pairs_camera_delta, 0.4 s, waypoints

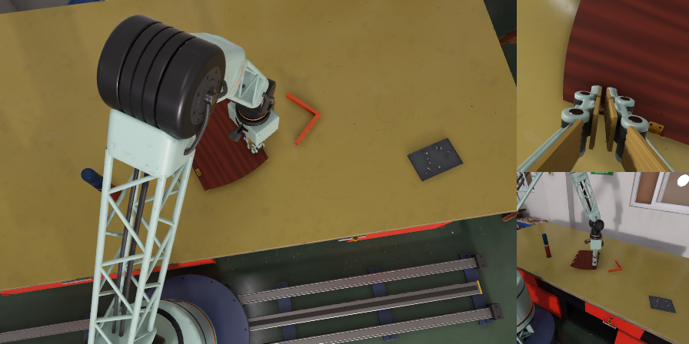R -13 -85 1274, 0 31 95, -66 -72 23, 6. Base. Camera 1235, -1 -30 -95

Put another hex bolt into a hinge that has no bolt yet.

position x=+0 y=+2 z=+5 rotation rx=+0.4 ry=+0.2 rz=+0.2 grip=-6 | base forward=+0 left=+0 turn_left=+0.0
